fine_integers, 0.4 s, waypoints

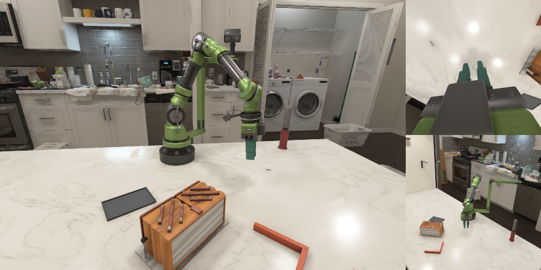R 371 6 122, 8 3 -100, 29 -96 0, 20. Camera 634 -599 417, -59 74 -33, 78 62 0
37112,574,12237,-30922,-4540,-1347,1996

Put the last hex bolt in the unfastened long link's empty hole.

37649,14211,4869,-30361,-8073,-167,1996
